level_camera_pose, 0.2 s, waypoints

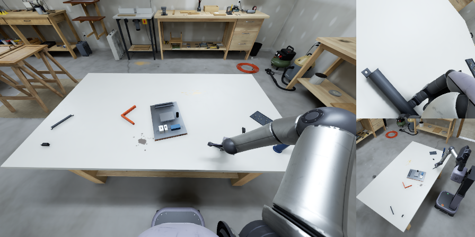R 256 659 334, -3 100 -5, 46 6 89, 4, tips 13 27 105, 13 50 106, 5 37 59, -9 34 53. Base. Head 0 50. Camera 1434, 0 76 65, 100 0 0
R564665333497600495546506589004t500500500i500500500m500500500r500500500 B500500500 E500500

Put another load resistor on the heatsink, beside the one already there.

R564664333497600495546506589000t501507498i501493498m500500498r500500498
